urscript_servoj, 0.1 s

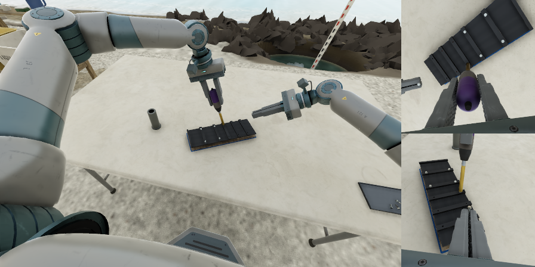R joints 67 40 -69 83 -61 62 -63, 678 -94 863, -2 82 -58, 100 2 0, 2. L joints 102 32 -102 94 108 -66 59, 650 81 922, 3 -33 -94, -1 94 -33, 33. Torso joints 615. Base. Head 14 50. Camera 131 19 1335, 62 16 -77, 24 -97 0
servoj([1.1712, 0.6997, -1.2025, 1.4418, -1.0680, 1.0812, -1.1015]) # right
rq_move(251) # right
servoj([1.7810, 0.5618, -1.7867, 1.6420, 1.8876, -1.1485, 1.0279]) # left
rq_move(189) # left
set_torso([0.615])
set_base([0.000, 0.000, 0.0000])
set_head([0.2454, 0.8729])

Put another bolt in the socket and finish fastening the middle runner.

servoj([1.1704, 0.7014, -1.2020, 1.4435, -1.0675, 1.0809, -1.1021]) # right
rq_move(255) # right
servoj([1.7643, 0.6077, -1.7548, 1.6484, 1.9215, -1.1359, 0.9864]) # left
rq_move(255) # left
set_base([0.000, 0.000, 0.0002])
set_head([0.2424, 0.8744])
